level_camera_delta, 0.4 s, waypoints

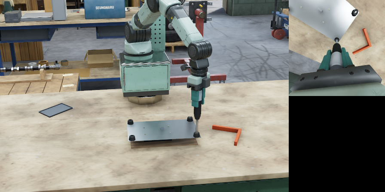R 210 641 1491, 0 100 0, 67 0 74, 31. Camera 838, -1 38 93, 100 2 0

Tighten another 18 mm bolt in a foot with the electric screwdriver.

R499505501500500500469
